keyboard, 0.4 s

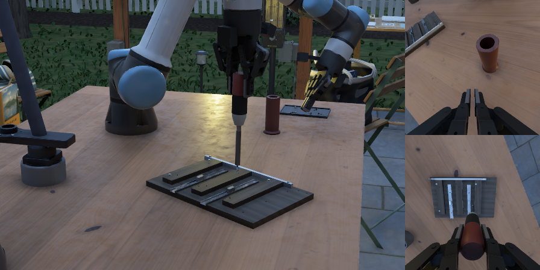R 77 308 1274, 0 100 1, 72 1 -69, 31. L 296 475 1741, -50 79 -36, -23 28 93, 7. Camera 1324, 0 31 95, 100 0 0

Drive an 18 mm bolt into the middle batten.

R> a10 f25 s29 x21 L> d34 f6 w82 i7 e9 l17 z2
